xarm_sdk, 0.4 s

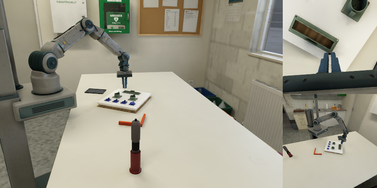R 634 73 66, -8 -16 -98, -90 43 0, 6. Base. Camera -253 -1186 569, 60 72 -34, 77 -64 2
arm.set_servo_cartesian([634.4, 72.8, 66.4, 179.8, -10.1, -115.4])
arm.set_gripper_position(47)
base.move(0.0, 0.0, 0.0)

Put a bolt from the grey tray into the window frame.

arm.set_servo_cartesian([634.5, 73.0, 60.3, 179.9, -10.2, -115.5])
arm.set_gripper_position(0)
